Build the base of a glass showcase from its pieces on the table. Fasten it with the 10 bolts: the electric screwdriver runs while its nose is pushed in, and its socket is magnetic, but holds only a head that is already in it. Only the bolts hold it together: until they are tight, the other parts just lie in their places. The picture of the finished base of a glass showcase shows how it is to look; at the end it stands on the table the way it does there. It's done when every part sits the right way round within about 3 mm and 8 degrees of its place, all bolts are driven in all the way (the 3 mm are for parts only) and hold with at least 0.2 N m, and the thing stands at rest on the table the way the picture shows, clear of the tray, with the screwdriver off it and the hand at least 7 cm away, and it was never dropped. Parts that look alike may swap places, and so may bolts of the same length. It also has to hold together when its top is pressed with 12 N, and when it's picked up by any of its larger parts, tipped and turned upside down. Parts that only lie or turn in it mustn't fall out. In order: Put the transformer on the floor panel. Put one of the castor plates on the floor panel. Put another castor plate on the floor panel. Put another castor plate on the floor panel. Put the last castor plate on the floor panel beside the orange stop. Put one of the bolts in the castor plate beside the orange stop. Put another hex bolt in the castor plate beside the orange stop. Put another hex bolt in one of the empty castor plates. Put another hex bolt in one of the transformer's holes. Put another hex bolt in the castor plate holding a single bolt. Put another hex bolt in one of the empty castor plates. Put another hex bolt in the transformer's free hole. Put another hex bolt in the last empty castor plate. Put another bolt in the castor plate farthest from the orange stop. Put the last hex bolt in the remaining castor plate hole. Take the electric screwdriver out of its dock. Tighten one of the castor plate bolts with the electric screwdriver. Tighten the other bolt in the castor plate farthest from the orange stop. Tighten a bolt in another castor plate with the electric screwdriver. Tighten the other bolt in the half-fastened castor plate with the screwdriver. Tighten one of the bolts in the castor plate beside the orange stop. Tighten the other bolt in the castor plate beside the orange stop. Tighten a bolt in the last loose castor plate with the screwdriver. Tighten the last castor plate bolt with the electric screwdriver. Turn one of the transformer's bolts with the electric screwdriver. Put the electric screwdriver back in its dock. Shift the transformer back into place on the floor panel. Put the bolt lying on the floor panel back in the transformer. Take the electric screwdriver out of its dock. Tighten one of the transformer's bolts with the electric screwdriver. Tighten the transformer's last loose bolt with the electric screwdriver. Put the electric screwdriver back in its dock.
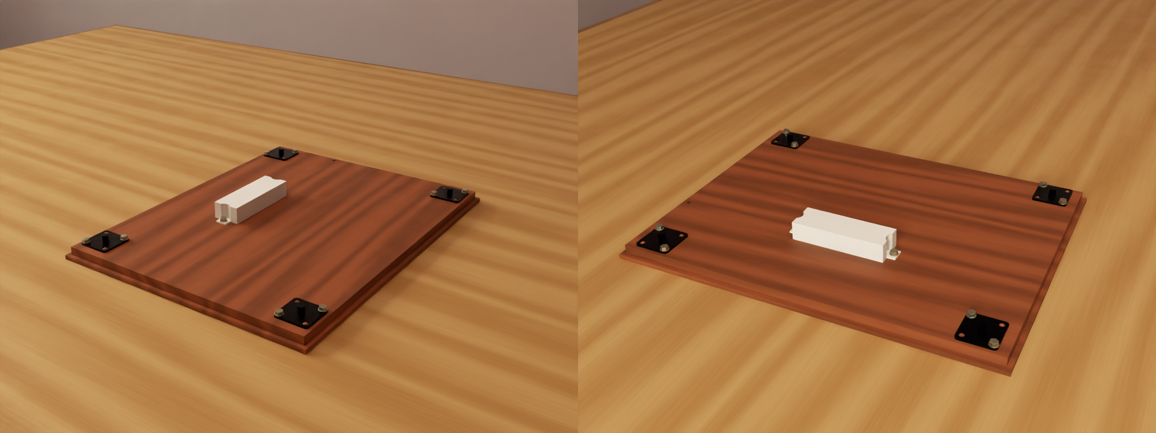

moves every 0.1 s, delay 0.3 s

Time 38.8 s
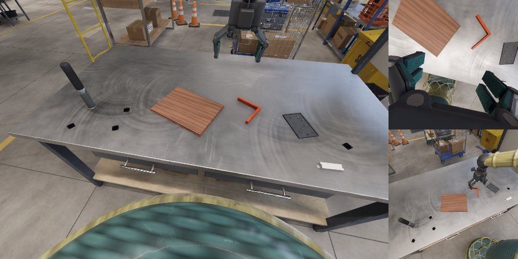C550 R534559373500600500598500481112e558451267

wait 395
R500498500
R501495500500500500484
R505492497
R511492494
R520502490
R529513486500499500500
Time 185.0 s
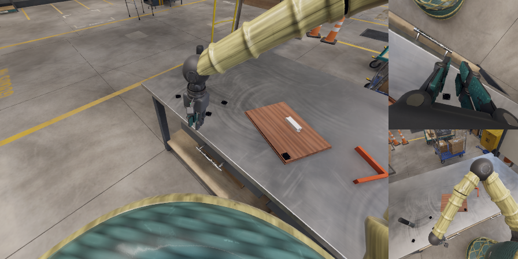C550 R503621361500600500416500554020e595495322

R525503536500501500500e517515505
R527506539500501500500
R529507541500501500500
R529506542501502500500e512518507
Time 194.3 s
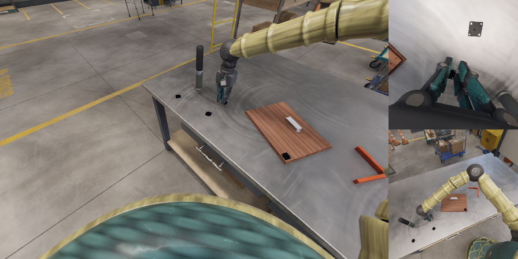C550 R537628409500600499419500558016e609516330

R503513504e501509504
R501513501
R500512500
R499508500
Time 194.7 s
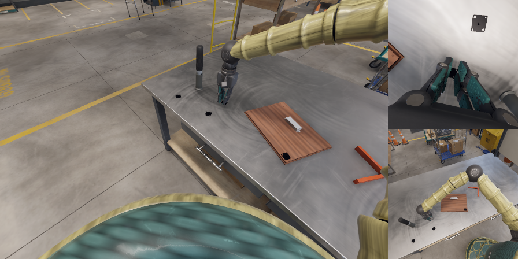C550 R539631411500600499419500558016e609519331

R499505500
hold
hold
R500501500500500500490
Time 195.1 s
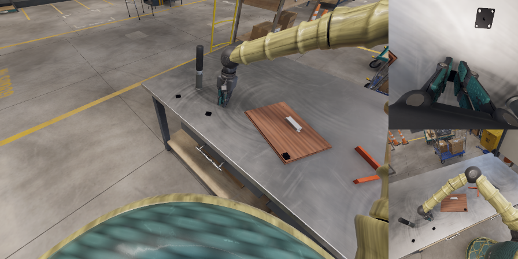C550 R539636411500600499419501558016e609521332

hold
hold
hold
hold
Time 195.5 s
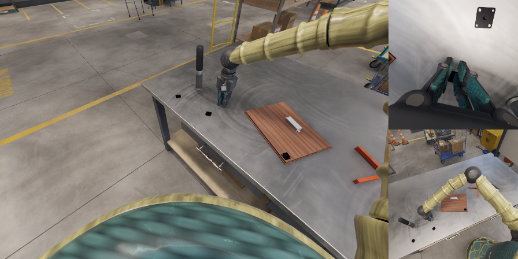C550 R539637412500600499419500558005e609521332

hold
hold
hold
R500500500
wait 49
R499498500
R499494500
R500487500
R501481499500499500500e505493494
R504479496500497500500
R509481492500493500500
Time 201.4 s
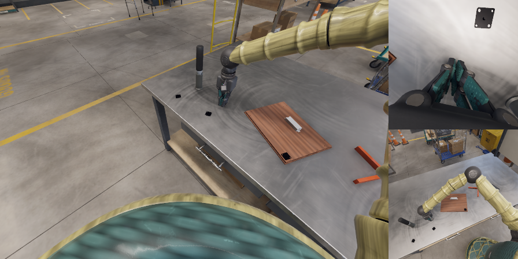C550 R539636411500600499419500558005e609521332

R516487486500486500500
R524493481500480500500
R531497477500476500500e536503479
R534499475500473500500
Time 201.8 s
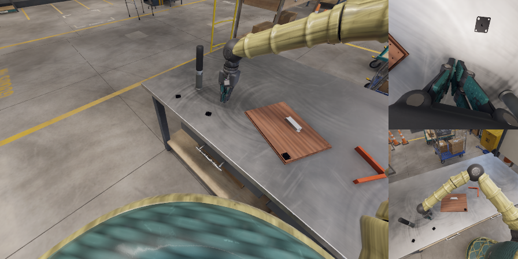C550 R541628410500600499416500554005e612517328

R536500474499471500500
R536501475499471500500e538509474
R534505477500473500500
R531508479500476499500
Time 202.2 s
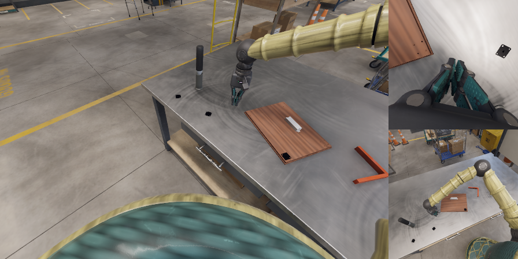C550 R554626400500600500402500522005e627518319

R523509485499481499500e521511485
R516507490499487499500
R509504495499493500500
R504501498500497500500
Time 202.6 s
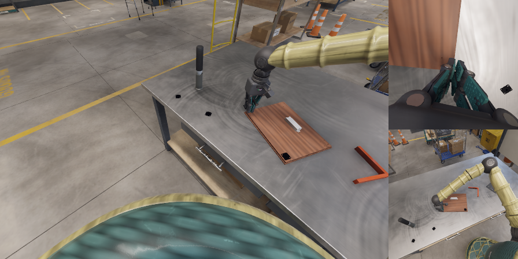C550 R568628390500600500402500481005e642521308

hold
hold
R500499500
hold
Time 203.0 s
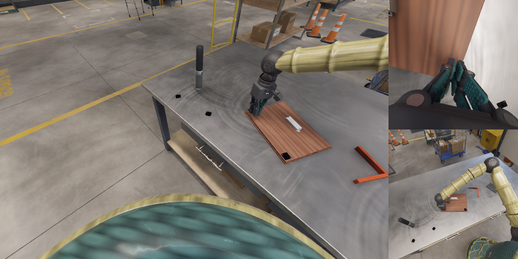C550 R573630387500600499405500468005e646524305

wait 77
R499500500500499500500
R499501500
R499503500
R500504500
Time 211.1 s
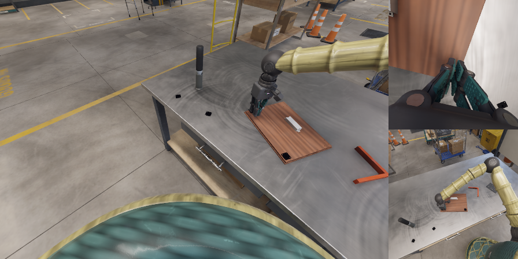C550 R573630387500600499405500468005e647524305

R500505500
R500506500
R499506500
R499505500
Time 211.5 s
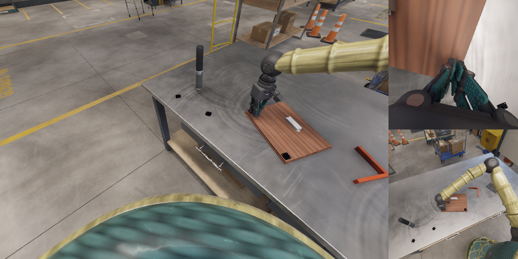C550 R573631387500600499405500467005e646524306

R500503500
R500501500
hold
hold
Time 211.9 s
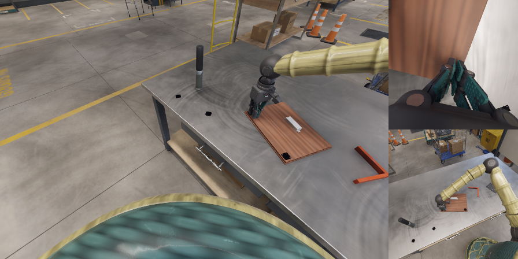C550 R573633387500600499405500467005e646525306

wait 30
R500500500500499500516
hold
hold
hold
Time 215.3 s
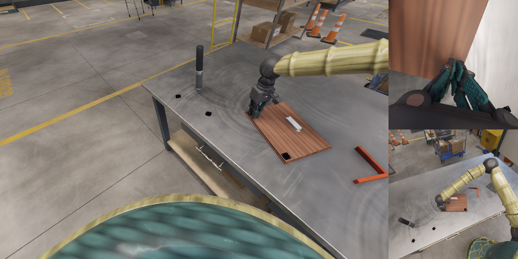C550 R573634388500600499405500467005e646525307

hold
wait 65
R499498499
R499495499
R499488500
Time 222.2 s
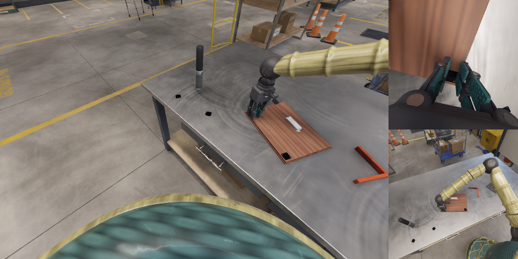C550 R573634388500600499406500467022e646525306

R497482500500501500494e500494496
R491480499500504500500
R483481499499506500500
R471486499499510500500
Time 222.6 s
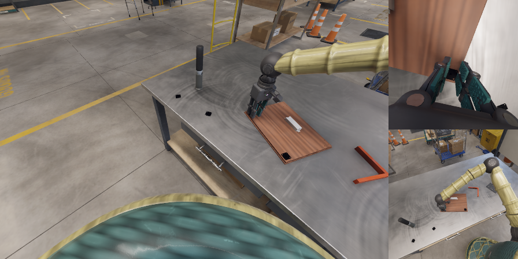C550 R573630387500600500406500467022e646524306

R460493498500515500500e476488517
R451498498500518499500
R445500498500519500500
R442500499500520500500e460488525
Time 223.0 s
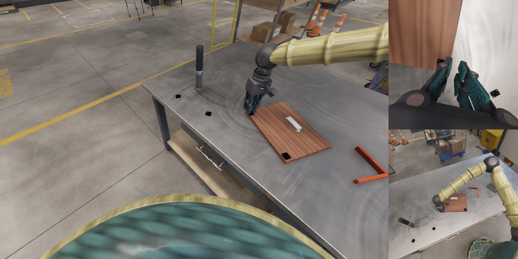C550 R564623387500600499402500479016e642519307

R444500499500521500500
R447503499500520501500
R450506499500518501500e460493520
R458509499500515500500
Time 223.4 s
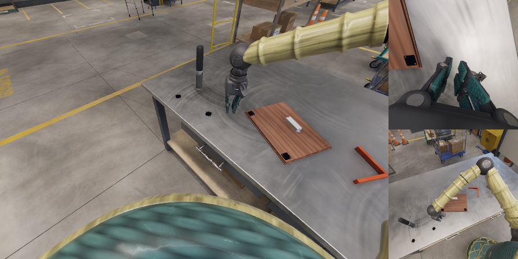C550 R540623386501600499400501508016e626513317

R469511499500512500500
R480508500501507501500
R491503500501503501500
R497500500
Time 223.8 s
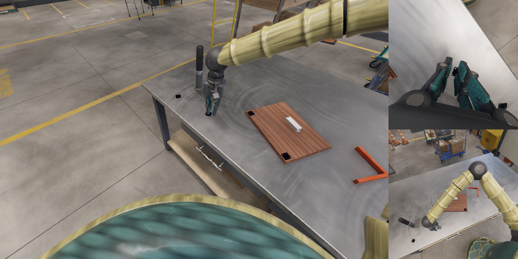C550 R520626386501600498406501533016e608510326

R499500500
hold
hold
hold
